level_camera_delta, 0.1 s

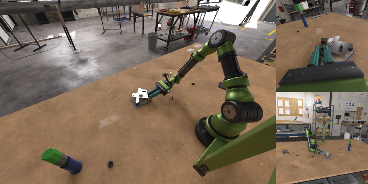R 83 498 476, -85 26 -45, -47 0 88, 16. Camera 550, 0 70 71, 100 0 0

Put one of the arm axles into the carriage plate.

R500500500500500500512
